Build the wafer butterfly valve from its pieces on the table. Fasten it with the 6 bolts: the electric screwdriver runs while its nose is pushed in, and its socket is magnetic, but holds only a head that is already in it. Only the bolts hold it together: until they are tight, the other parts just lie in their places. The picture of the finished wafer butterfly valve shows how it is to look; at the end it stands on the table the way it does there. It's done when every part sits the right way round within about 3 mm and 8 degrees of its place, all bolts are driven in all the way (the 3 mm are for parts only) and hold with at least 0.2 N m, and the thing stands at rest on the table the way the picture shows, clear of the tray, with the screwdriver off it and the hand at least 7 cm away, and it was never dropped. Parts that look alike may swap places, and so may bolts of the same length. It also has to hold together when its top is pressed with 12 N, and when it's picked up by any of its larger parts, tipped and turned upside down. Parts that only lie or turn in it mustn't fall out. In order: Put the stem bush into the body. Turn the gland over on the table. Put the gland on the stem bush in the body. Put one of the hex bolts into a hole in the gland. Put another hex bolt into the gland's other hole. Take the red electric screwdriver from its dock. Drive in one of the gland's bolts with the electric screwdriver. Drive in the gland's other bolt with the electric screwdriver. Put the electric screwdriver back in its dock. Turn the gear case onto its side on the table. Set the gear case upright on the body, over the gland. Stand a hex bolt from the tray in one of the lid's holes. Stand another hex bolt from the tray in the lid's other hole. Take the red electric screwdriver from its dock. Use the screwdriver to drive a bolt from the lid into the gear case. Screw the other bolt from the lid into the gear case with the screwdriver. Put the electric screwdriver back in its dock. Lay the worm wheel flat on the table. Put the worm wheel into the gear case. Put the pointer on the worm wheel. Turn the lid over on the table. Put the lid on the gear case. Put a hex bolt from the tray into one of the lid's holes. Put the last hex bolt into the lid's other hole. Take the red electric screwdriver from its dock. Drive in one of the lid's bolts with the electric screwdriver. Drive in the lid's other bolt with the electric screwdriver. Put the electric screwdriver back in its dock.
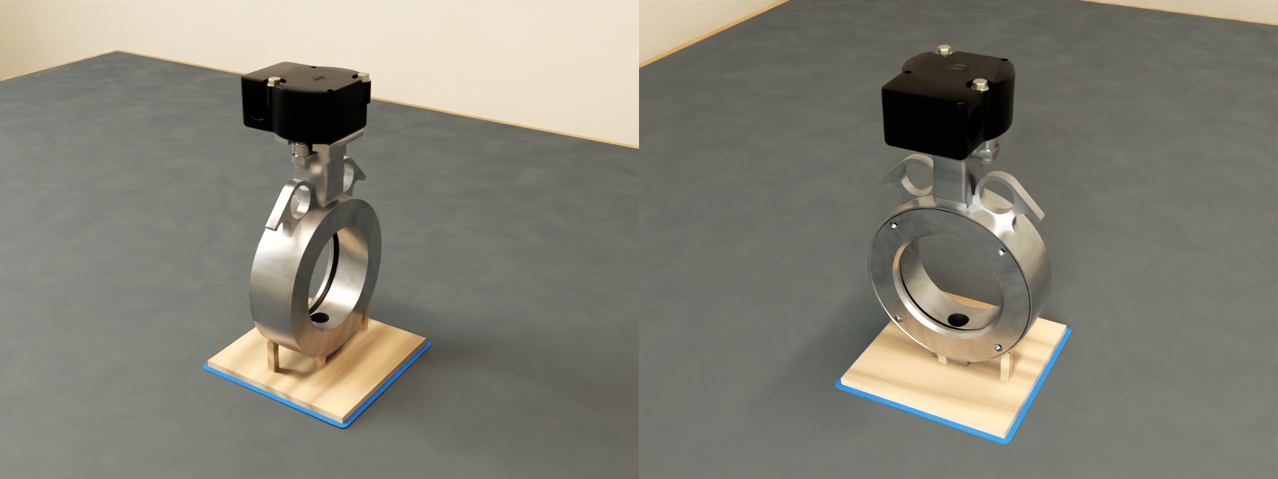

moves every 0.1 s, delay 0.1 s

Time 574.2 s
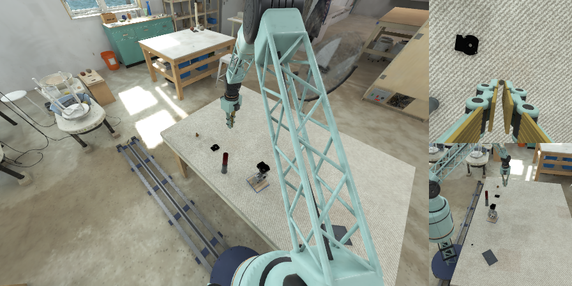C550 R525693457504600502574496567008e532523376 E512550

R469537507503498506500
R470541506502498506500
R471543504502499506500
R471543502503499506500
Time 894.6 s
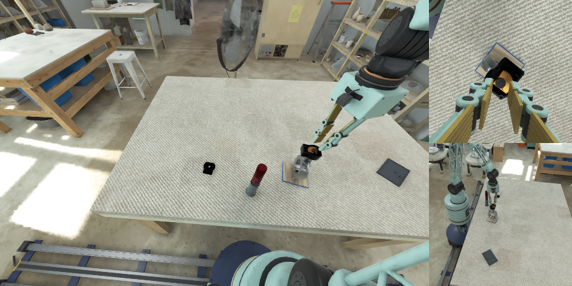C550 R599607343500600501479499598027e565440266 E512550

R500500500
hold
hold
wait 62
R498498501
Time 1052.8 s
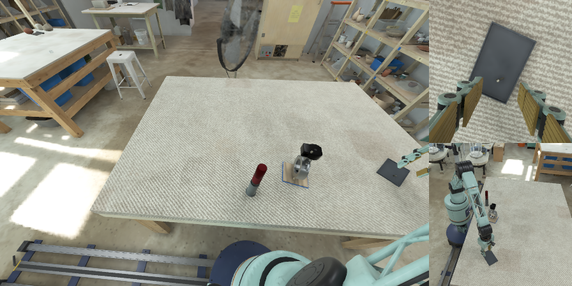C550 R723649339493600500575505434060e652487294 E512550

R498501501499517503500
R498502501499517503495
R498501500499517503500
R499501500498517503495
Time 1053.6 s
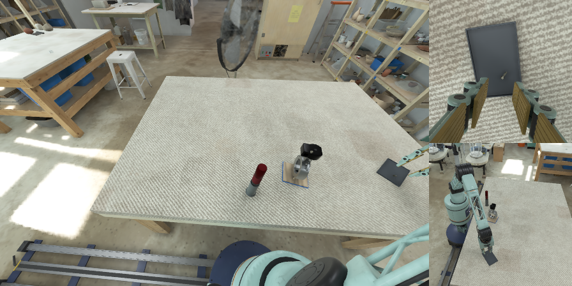C550 R721650340485599501530506405043e656490294 E512550

R499502500498517503500
R499502501498517503496
R498503501498517503500
R497504501498516503500
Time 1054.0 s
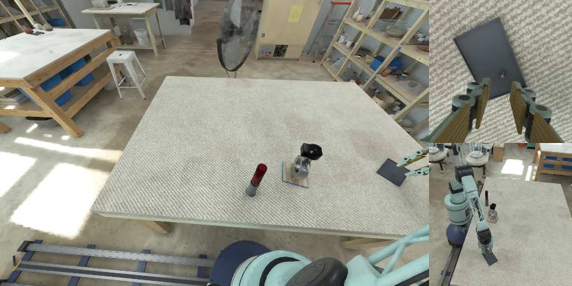C550 R721651340482598502503503400035e658492293 E512550

R497506501498510502500
R498508501499504501500
R498506500
hold
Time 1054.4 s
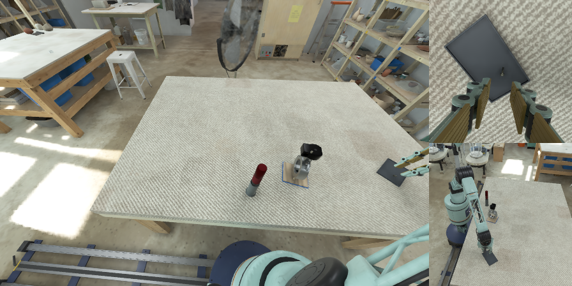C550 R720653340479598503487500401034e659494294 E512550

hold
hold
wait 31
R500501500500500500487
R500506500
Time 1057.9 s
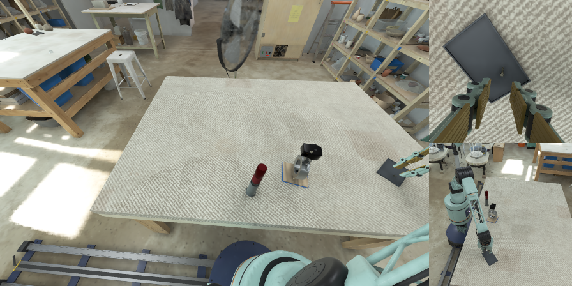C550 R719654340479598503487500401034e659494294 E512550

R499513500500501500480
R499516500
R499514500500501499500
R500510500
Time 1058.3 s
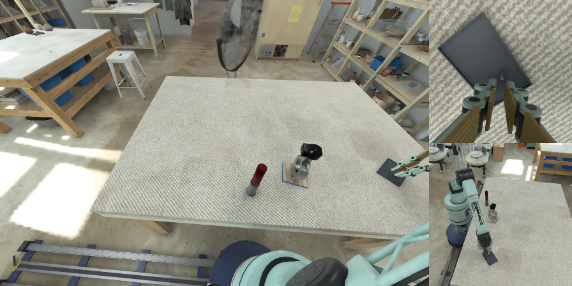C550 R719658340479598503486500401014e661497295 E512550

R500508500
R500506500
R500505500
R500503501
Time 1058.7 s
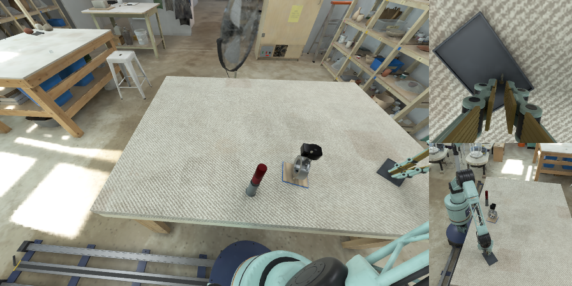C550 R719662340480598503486500401014e662498296 E512550

R500503501
R500502500500501499500
R500502499
hold
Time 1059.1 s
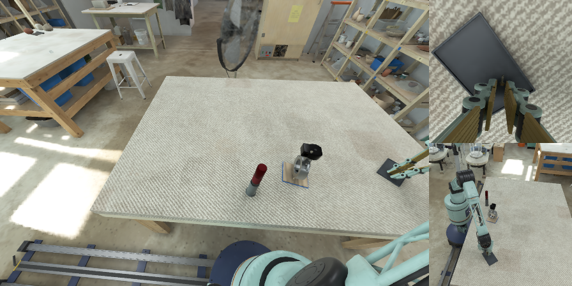C550 R719664340480598503485500401014e662499296 E512550

R500501500
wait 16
R500500500500500500493
hold
hold
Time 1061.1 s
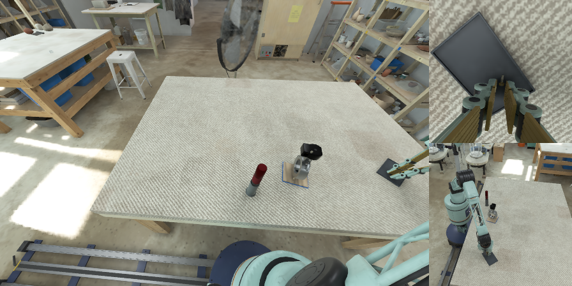C550 R719664340480598503485500401014e662499296 E512550

hold
hold
R500500500500500500497
hold
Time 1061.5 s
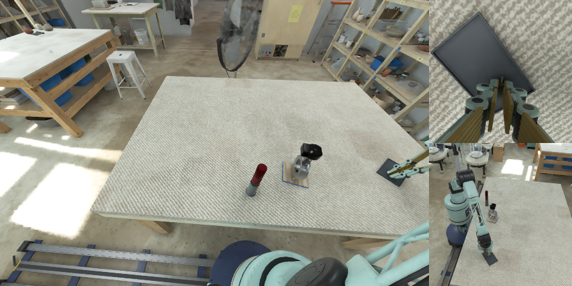C550 R719664340480598503485500401008e662499296 E512550

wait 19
R499499500
R498493500
R493486500500500501500
R482479501500500502500
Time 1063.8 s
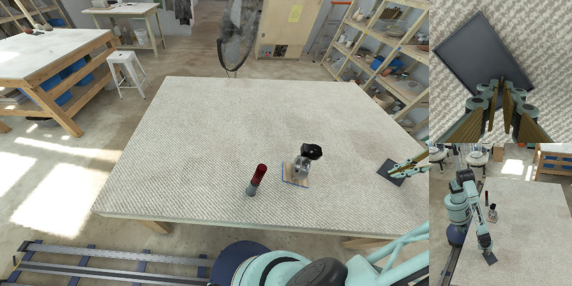C550 R718662340480598503485500401008e661498296 E512550

R471476502500500505500
R462474502499499510500
R459476502498499514500
R457476502499499518500
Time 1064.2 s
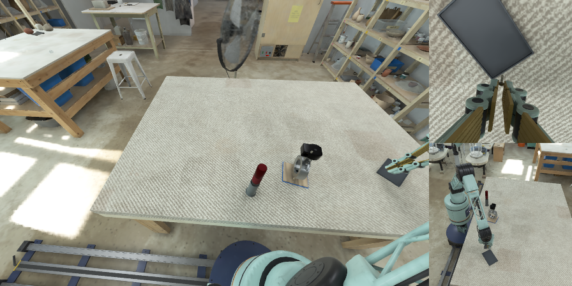C550 R705652341472596503485498401008e655490295 E512550

R457476501499498521500
R458477502499498522500
R457477503500499522500
R457477503501499522500
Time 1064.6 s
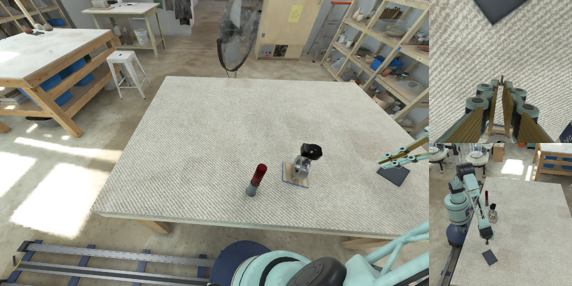C550 R686641342448586501488494401008e654490295 E512550

R458477503501499523500
R458478503501499523500
R459478503501499523500
R458479503502499522500
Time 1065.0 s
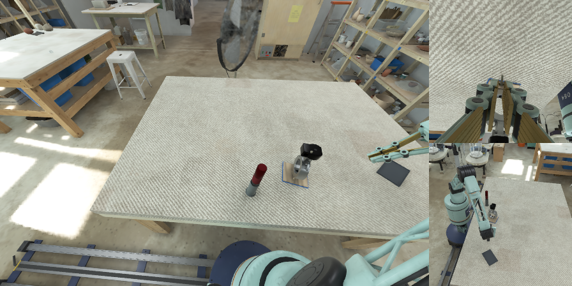C550 R667631343427568501492492401008e656492297 E512550

R457481502503500522500
R456480501503500522500
R458480502503500522500
R459480503503501522500
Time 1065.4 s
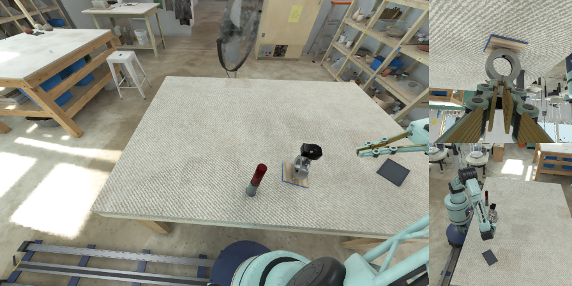C550 R648622344411545502494494400008e657496300 E512550

R459479502503501522500
R458479502504501522500
R458480502504502520500
R459482502504502517500
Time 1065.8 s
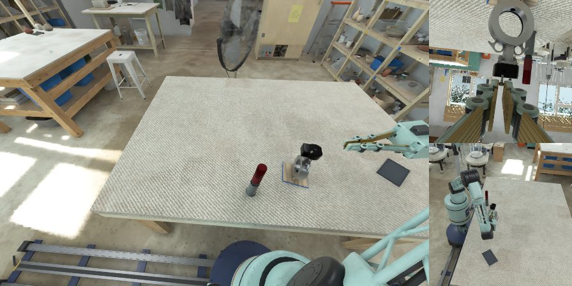C550 R630613345402517505494498400008e658500304 E512550

R460483502503501513500
R466485502501501509500
R473489500
R484496500501500502500
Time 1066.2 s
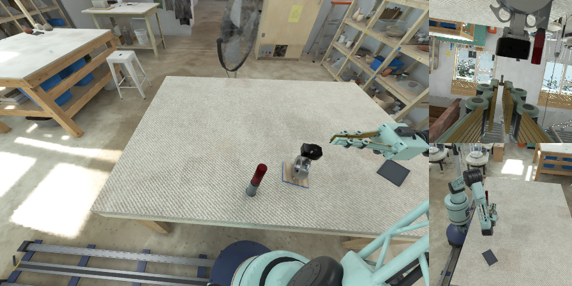C550 R614606346400502508492500400008e656500308 E512550

R492502501
R497503500
hold
R500500500
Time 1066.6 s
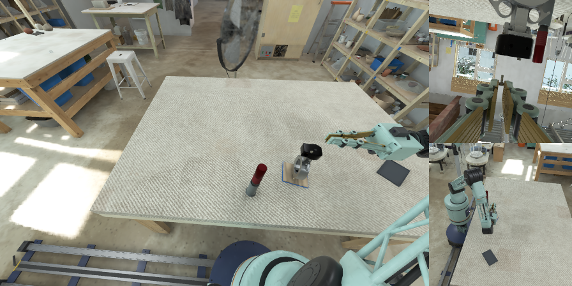C550 R610606346400500508492501400008e654499309 E512550

hold
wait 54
R500502500
R499507500499500500500
R499511500
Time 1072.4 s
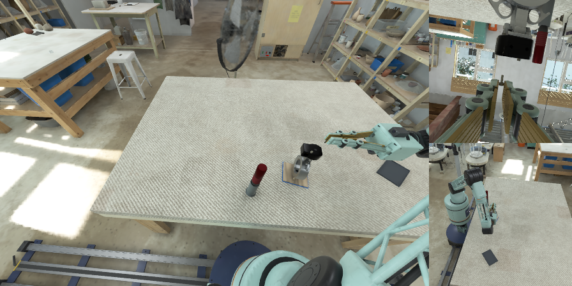C550 R610607346400501508492501400008e654499310 E512550

R500510500
R500508501
R500507501499500499500
R500507500
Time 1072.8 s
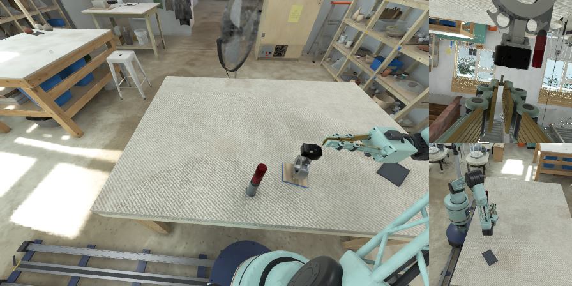C550 R610611346400500507493500400008e656502311 E512550

R500505500
R500503501
R500502500
hold
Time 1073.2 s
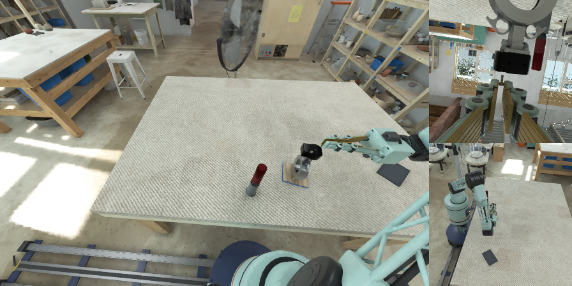C550 R610613346400501507493499400008e657504312 E512550

R500501500
hold
R500501500
hold
R500501500
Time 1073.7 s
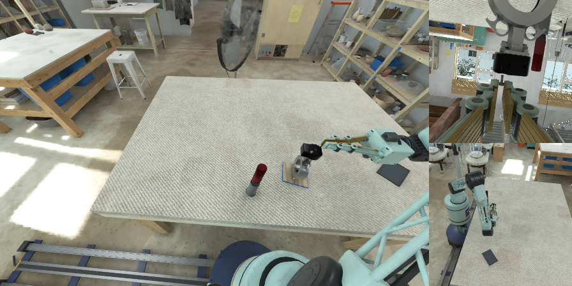C550 R610614346400501507492499400008e657504312 E512550

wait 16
R500501499
R500502499
hold
R500502500
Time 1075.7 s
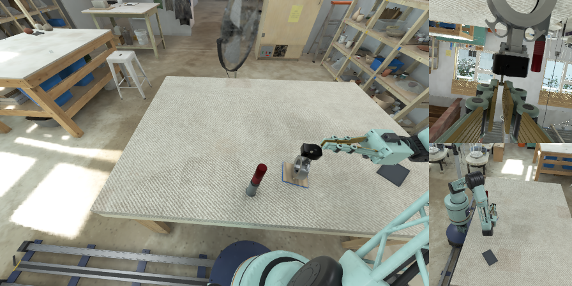C550 R610614346400501507492499400008e657505312 E512550

R500502500
R500502500
hold
R500501500
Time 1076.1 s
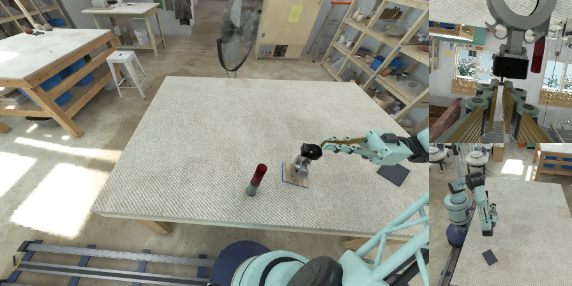C550 R610615346400501507493499400008e658505312 E512550

R500502500
R500502500
R500502500
hold
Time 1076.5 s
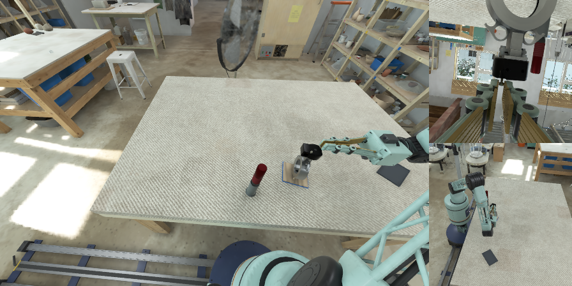C550 R610616346400501507492499400008e658506312 E512550

hold
hold
hold
hold
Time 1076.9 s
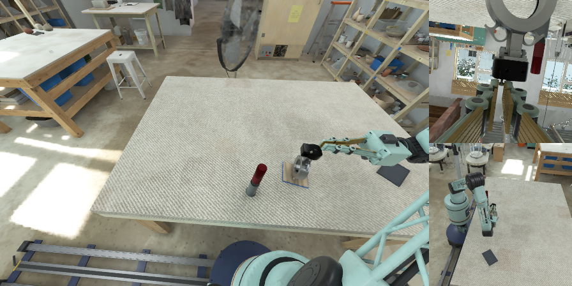C550 R610616346400501508492499400008e658506313 E512550

hold
hold
hold
hold
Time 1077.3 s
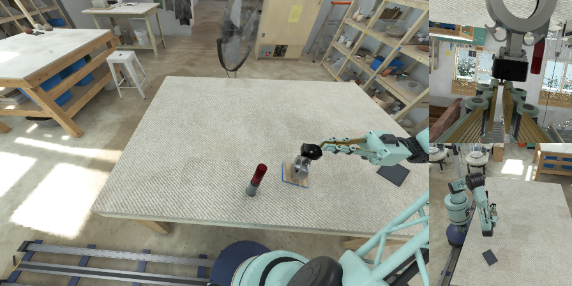C550 R610616346400501508492499400008e658506313 E512550

R500500500499500500509
hold
hold
hold
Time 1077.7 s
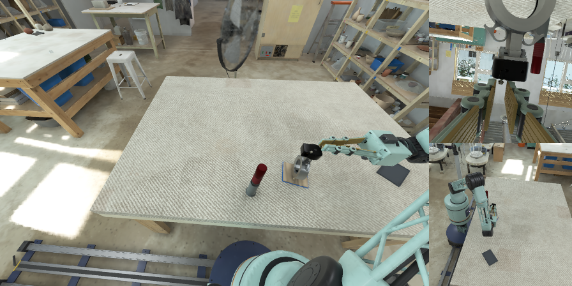C550 R610616346400501507492498400017e658506312 E512550

hold
hold
hold
R504496500
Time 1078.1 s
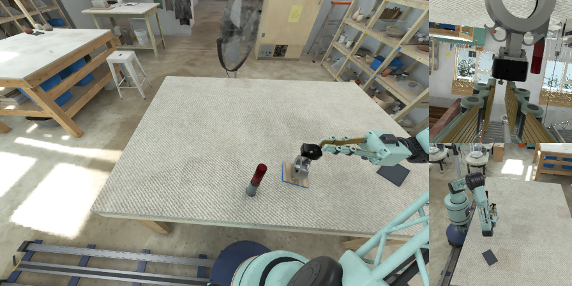C550 R610616346400501507492498400017e658506312 E512550

R509490499
R510489499
R508491499
R505495500
